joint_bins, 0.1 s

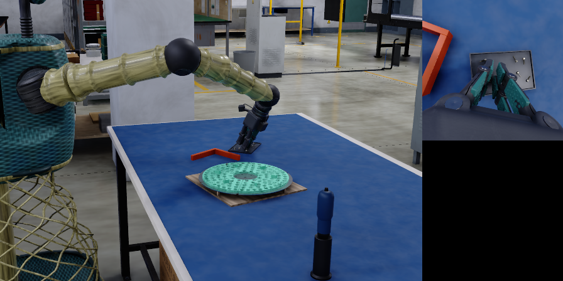R joints 112 36 46 79 -35 -68 79, 829 -220 34, -23 41 -88, 88 48 0, 10. Torso joints 499. Base. Camera -30 -2163 646, 33 90 -27, 94 -35 0

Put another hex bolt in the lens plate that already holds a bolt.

128 128 128 128 128 129 128 24 128 128 128 128
